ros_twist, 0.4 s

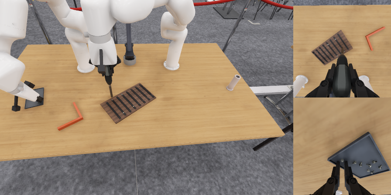R 376 -555 792, -29 14 -95, -44 -90 0, 10. L 474 -110 1074, -1 1 -100, 0 -100 -1, 30. Camera 1005 -18 1514, -63 11 -77, 11 99 6

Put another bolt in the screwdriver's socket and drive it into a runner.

right_twist: {linear: {x: 0.000, y: 0.000, z: -0.002}, angular: {x: 0.00, y: 0.00, z: 0.00}}
right_gripper: {position: 0.005}
left_twist: {linear: {x: 0.000, y: 0.000, z: 0.000}, angular: {x: 0.00, y: 0.00, z: 0.00}}
left_gripper: {position: 0.000}
